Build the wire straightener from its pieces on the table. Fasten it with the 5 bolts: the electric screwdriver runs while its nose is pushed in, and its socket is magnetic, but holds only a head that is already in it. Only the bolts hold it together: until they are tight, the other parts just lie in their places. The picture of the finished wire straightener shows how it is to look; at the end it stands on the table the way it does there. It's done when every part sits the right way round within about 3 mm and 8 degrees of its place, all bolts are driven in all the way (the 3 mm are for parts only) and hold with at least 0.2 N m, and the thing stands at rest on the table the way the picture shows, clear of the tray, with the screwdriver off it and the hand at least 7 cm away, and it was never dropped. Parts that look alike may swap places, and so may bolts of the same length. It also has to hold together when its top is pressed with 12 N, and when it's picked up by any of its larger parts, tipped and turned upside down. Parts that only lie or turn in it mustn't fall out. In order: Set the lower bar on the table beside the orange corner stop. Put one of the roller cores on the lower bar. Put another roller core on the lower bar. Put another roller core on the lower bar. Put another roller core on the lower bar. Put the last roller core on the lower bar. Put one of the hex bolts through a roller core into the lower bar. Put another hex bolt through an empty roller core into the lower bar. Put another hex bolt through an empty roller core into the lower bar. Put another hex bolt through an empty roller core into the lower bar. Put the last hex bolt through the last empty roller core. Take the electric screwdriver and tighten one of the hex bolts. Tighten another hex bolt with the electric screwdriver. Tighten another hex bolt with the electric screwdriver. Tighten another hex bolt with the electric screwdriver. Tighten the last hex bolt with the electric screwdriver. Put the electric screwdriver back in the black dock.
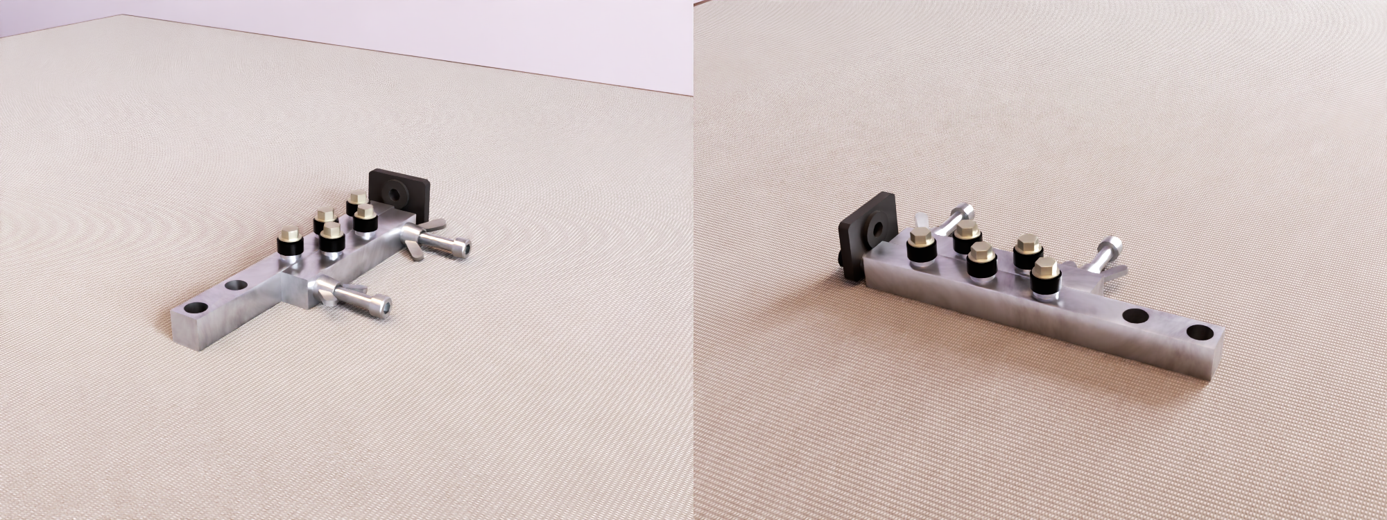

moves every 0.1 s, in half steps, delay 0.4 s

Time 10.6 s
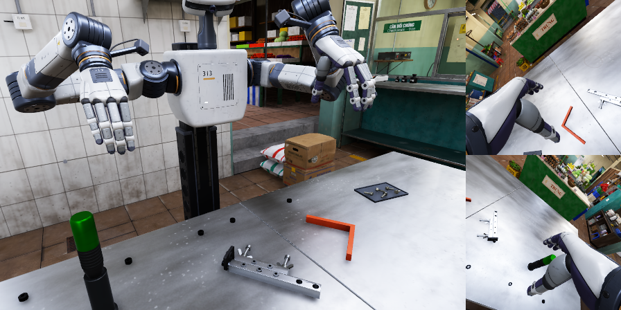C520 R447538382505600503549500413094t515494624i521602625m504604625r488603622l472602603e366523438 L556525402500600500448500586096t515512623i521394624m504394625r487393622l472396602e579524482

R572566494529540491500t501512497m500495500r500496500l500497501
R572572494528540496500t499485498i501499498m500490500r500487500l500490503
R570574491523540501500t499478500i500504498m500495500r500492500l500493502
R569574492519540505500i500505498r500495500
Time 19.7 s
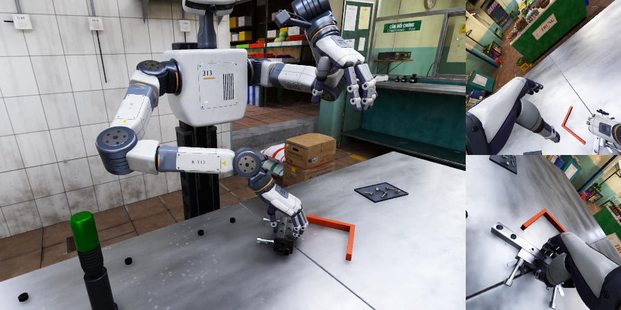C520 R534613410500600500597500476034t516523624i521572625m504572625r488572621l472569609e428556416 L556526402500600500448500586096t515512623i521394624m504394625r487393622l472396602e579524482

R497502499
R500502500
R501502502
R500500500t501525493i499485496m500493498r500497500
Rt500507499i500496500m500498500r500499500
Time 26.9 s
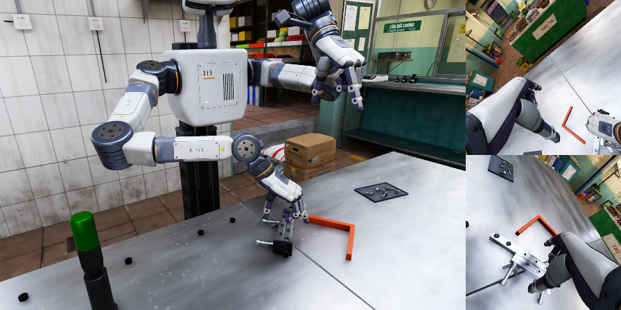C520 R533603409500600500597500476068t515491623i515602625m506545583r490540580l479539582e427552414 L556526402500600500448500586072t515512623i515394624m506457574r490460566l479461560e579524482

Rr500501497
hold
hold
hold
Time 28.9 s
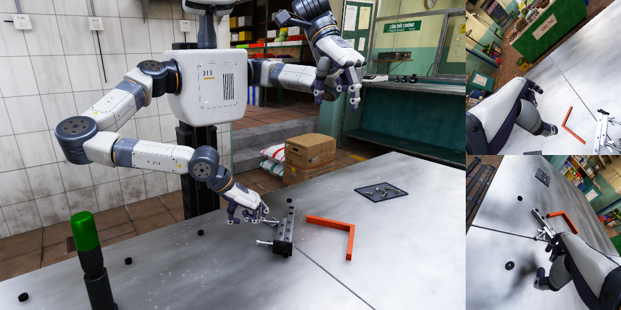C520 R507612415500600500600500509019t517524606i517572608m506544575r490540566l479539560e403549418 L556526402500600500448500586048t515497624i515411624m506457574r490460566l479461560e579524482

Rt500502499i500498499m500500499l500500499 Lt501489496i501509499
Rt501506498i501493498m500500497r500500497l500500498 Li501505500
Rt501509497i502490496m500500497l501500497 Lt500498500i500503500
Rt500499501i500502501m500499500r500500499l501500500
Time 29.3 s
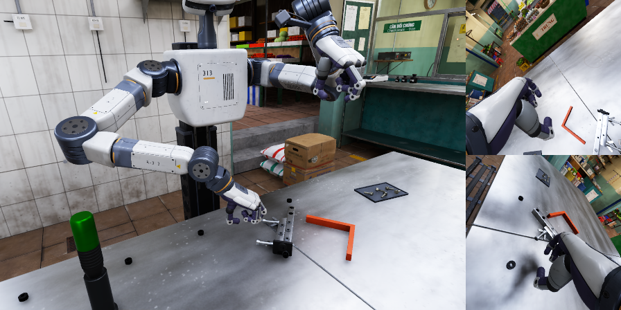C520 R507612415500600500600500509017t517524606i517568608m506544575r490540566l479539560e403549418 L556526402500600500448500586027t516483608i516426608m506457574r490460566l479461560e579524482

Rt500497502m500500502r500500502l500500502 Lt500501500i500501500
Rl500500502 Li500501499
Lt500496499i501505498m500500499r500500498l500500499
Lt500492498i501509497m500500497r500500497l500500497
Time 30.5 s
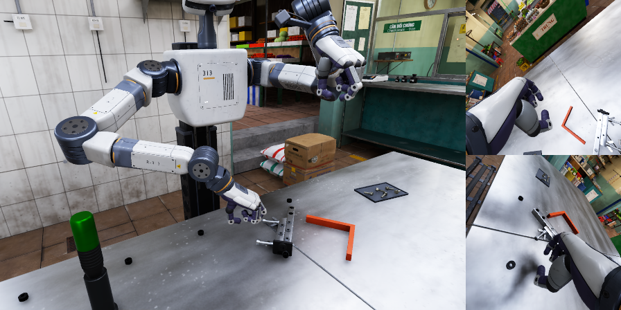C520 R507612415500600500600500509014t517526607i518568608m506544574r490540566l479539560e403549418 L556526402500600500448500586014t517473606i517433608m506457574r490460566l479461559e579524482

R469504542
R470510541
R475520537
R484524525
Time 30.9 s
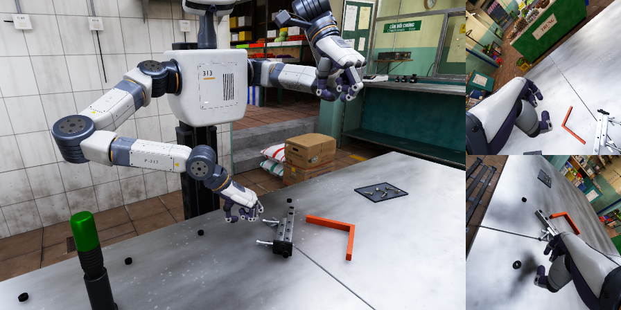C520 R504612420500600499600500509014t517526607i518568608m506544574r490540566l479539560e399548419 L556526402500600500448500586015t517474607i517432608m506457574r490460566l479461559e579524482

R492524511
R499516503
hold
hold
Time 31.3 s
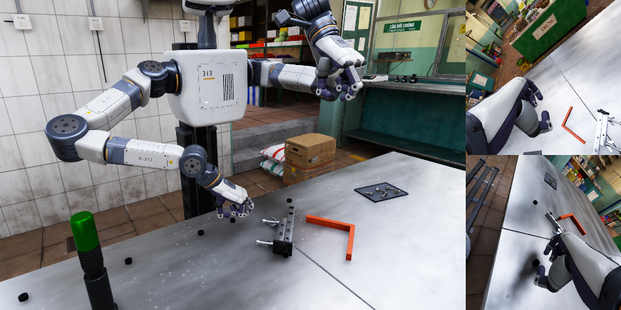C520 R499615427500600499600500509014t517526607i518568608m506544574r490540566l479539560e395549422 L556526402500600500448500586015t517474607i517432608m506457574r490460566l479461559e579524482

hold
hold
hold
hold
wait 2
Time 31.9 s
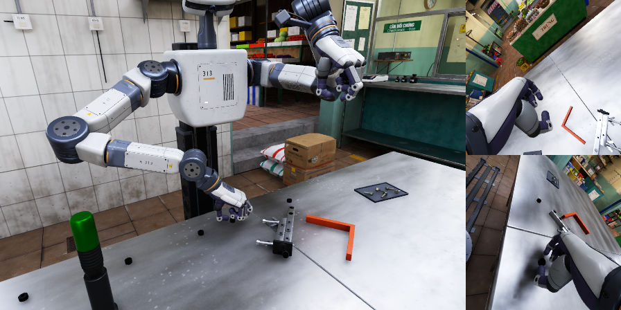C520 R499617427500600500600500509014t517526607i518568608m506544574r490540566l479539560e395550422 L556526402500600500448500586015t517474607i517432608m506457574r490460566l479461559e579524482

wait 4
R499502498
R499504498
R497506499
R498506501
R500506500
R500506500
R500506500
R500506500
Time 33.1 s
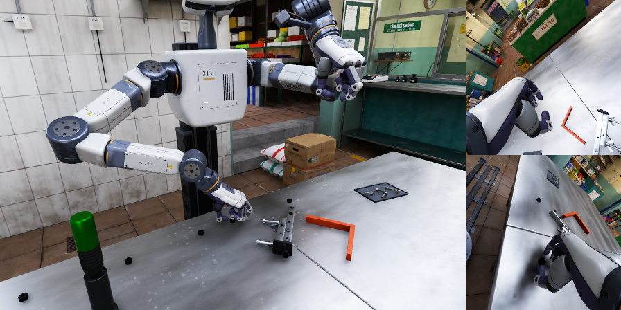C520 R498618427500600500600500509014t517526607i518568608m506544574r490540566l479539560e395550422 L556526402500600500448500586015t517474607i517432608m506457574r490460566l479461559e579524482

R500500500
hold
R500500500i499500501
hold
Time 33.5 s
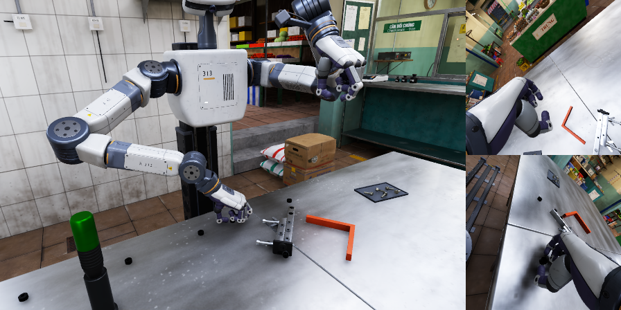C520 R498619427500600500600500509014t517526606i518567607m506544574r490540566l479539560e395550422 L556526402500600500448500586015t517474607i517432608m506457574r490460566l479461559e579524482

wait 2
Rt500504500i500496500
R500502500t500503499i500497499m500500499r500500499l500500499
Rt500503499i500497499m500500497r500500497l500500498
R500502500t500502499i500498499m500500497l500500497
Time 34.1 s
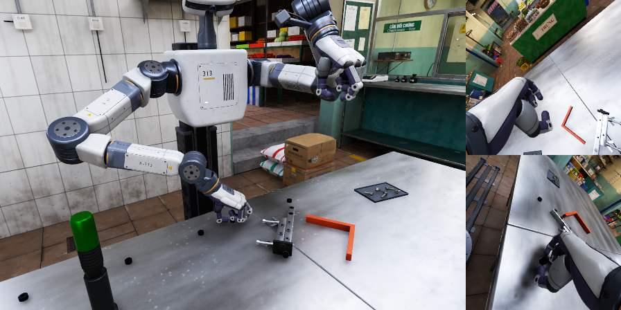C520 R498619427500600500600500509014t517526607i517567608m506544574r490540566l479539560e395550422 L556526402500600500448500586015t517474607i517432608m506457574r490460566l479461559e579524482

Rm500500497r500500497
Rt500501500m500500497r500500497l501501498
Rt500501500i500499500m500500497l501501498
Rt500502500i500498500r500501498l500501498
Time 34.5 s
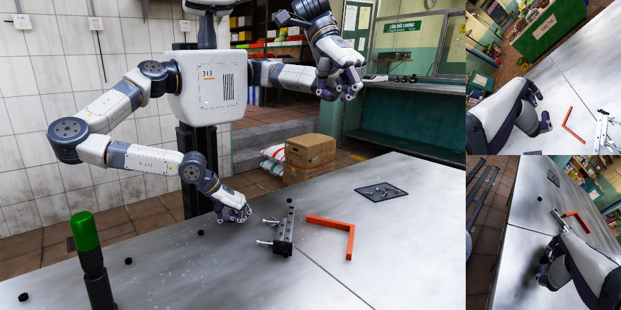C520 R498619427500600500600500509009t517530606i518564607m506544571r490540564l479539558e395550422 L556526402500600500448500586015t517474607i517432608m506457574r490460566l479461559e579524482

Rm500500498
Rt500502500i500498500r500501499
hold
Ri500498500
Rt500502499
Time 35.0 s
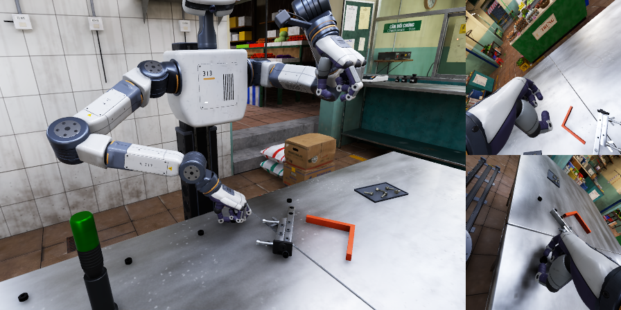C520 R498619427500600500600500509006t517532606i518562607m506544567r490541560l479540554e395550422 L556526402500600500448500586015t517474607i517432608m506457574r490460566l479461559e579524482

hold
Ri500498499
Ri500497499
Rt501502500
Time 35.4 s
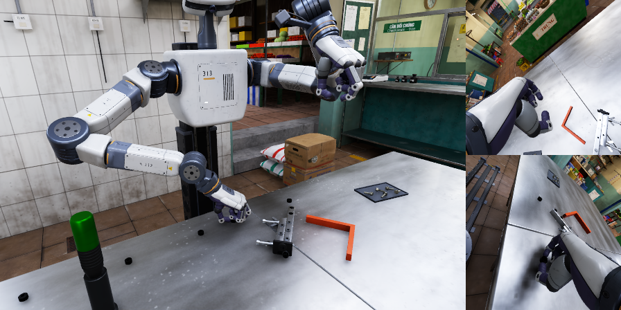C520 R498619427500600500600500509005t517533606i518561607m506544567r490541560l478540554e395550422 L556526402500600500448500586015t517474607i517432608m506457574r490460566l479461559e579524482

hold
hold
Rt500503499
hold
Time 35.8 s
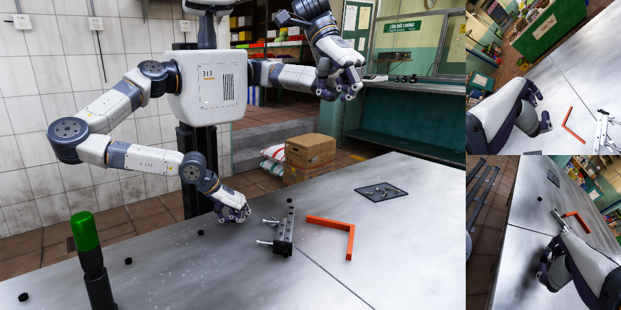C520 R498619427500600500600500509005t517533606i518561607m506544567r490541560l478540554e395550422 L556526402500600500448500586015t517474607i517432608m506457574r490460566l479461559e579524482

hold
hold
hold
hold
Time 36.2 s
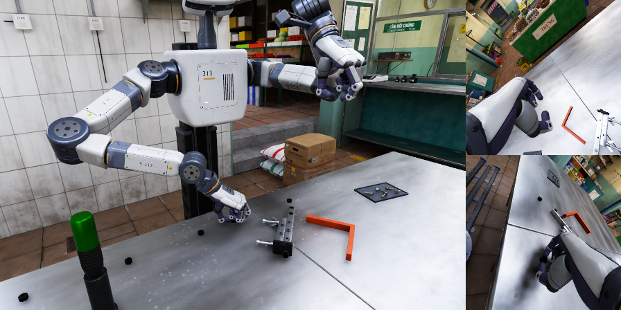C520 R498619427500600500600500509004t518533606i518561607m506544567r490541560l478540554e395550422 L556526402500600500448500586015t517474607i517432608m506457574r490460566l479461559e579524482

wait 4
R500486500
R501462497
R515444485
R531436469
R549450452501500502500
R564470442
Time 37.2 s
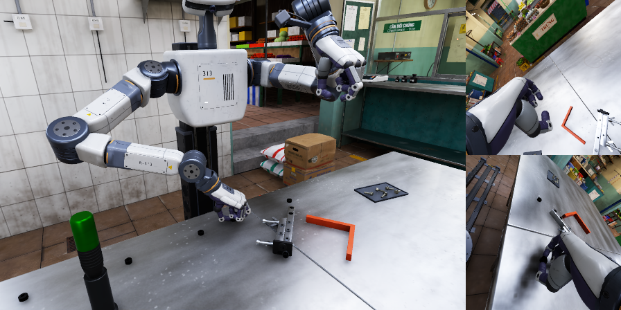C520 R498616427500600500600500509004t518533606i518561607m506544567r490541560l478540554e394549422 L556526402500600500448500586015t517474607i517432608m506457574r490460566l479461559e579524482

R572490435
R571504434
R570512432
R570514432e579506486
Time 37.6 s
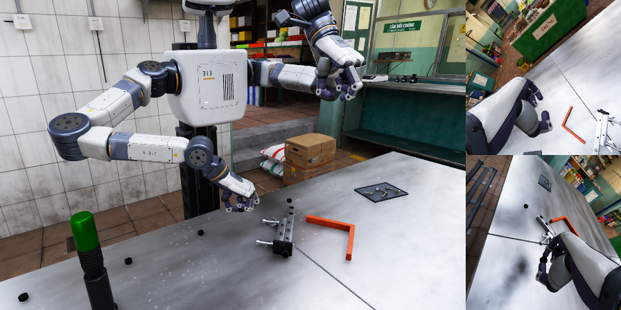C520 R508605418499600500600501508004t518533606i518561607m506544567r490541560l478540554e403547417 L556526402500600500448500586015t517474607i517432608m506457574r490460566l479461559e579524482

R566516434
R560518439
R549516452
R534510467
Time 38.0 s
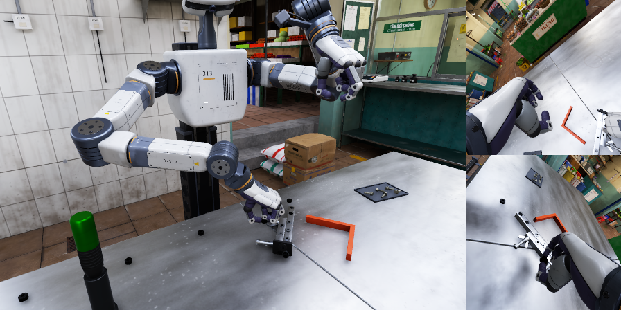C520 R523607403499600501600501509004t518533606i518561607m506544567r490541560l478540554e420549414 L556526402500600500448500586015t517474607i517432608m506457574r490460566l479461559e579524482

R519504480
hold
R501502497
hold
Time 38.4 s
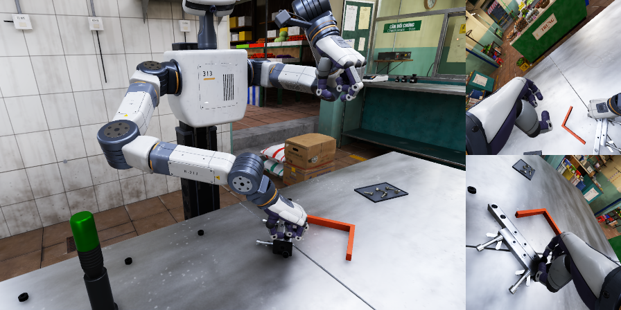C520 R534610393499600501600501509004t518533606i518561607m506544567r490541560l478540554e433551414 L556526402500600500448500586015t517474607i517432608m506457574r490460566l479461559e579524482

hold
hold
hold
hold
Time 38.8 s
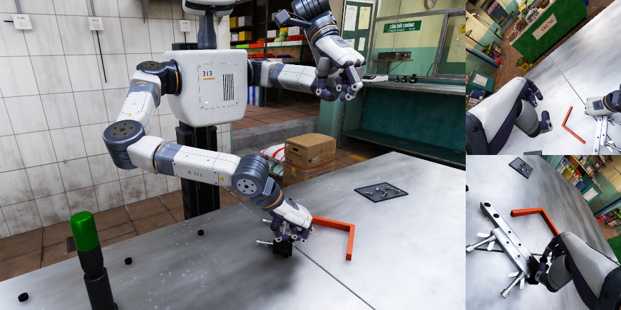C520 R535610392499600500600501508004t518533606i518561607m506544567r490541560l478540554e435551414 L556526402500600500448500586015t517474607i517432608m506457574r490460566l479461559e579524482

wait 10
Ri501497499
R500502500t499502500
R497502511
R493504529
R493506533t500502499
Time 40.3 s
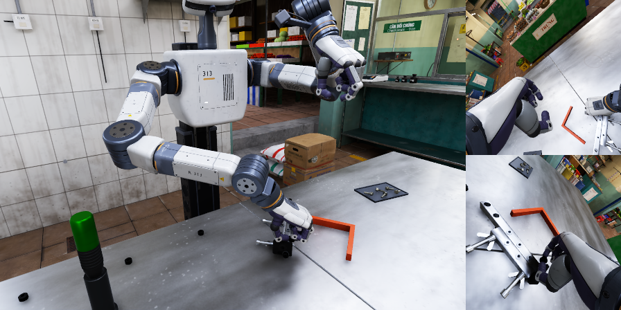C520 R535610392499600500600501508004t518533606i518561607m506544567r490541560l478540554e434551414 L556526402500600500448500586015t517474607i517432608m506457574r490460566l479461559e579524482

R495504528
R497506515
R498510505
R500510500
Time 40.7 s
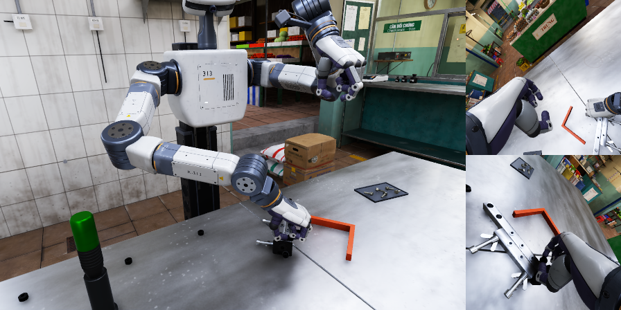C520 R534611396499600500600501509004t517533607i519561607m506544567r490541560l478540554e432552414 L556526402500600500448500586015t517474607i517432608m506457574r490460566l479461559e579524482

R502506499
R500504500
R500504500
hold
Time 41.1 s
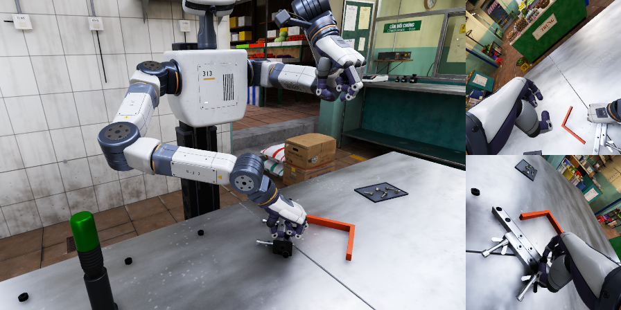C520 R533612398499600500600501508004t517533606i519561607m506544567r490541560l478540554e431553414 L556526402500600500448500586015t517474607i517432608m506457574r490460566l479461559e579524482

R500502500i500498499
R499502498t500501500i500499500
Rt500499500i500501500
R500502500t500497500i500503500
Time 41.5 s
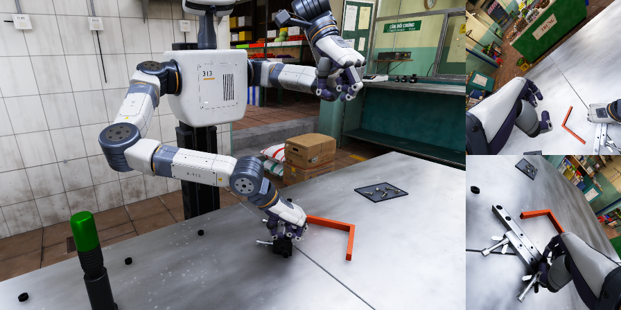C520 R533613398500600500600500509004t517533606i519561607m506544567r490541560l478540554e431553414 L556526402500600500448500586015t517474607i517432608m506457574r490460566l479461559e579524482

Rt500495500i500505500
hold
Ri499503500m500500503r500500502l500500502
Rm500500505r500500503
